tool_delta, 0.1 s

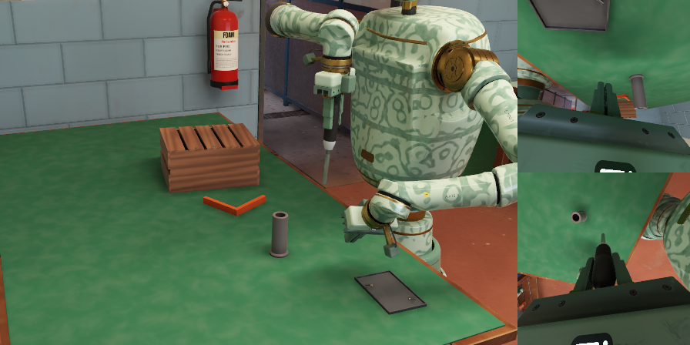R 181 402 1332, 0 100 0, 58 0 81, 31. L 229 648 1225, -27 75 61, -96 -15 -25, 2. Base. Camera 741, 1 37 93, 100 -2 0

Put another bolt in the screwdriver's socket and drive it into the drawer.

R500500499500500500469 L475507504496477494501
